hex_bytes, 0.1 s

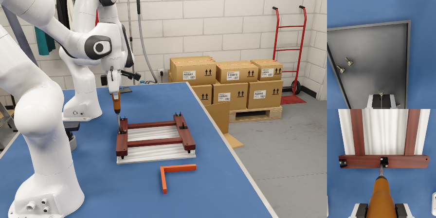R -207 388 1122, 3 100 -2, 12 -2 -99, 35. L -325 589 1825, 0 100 -1, 24 -1 -97, 2. Camera 618, -1 38 93, 100 3 0

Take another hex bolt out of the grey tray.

800800800800800800FFF87A8827BA7AA7F2876FFF
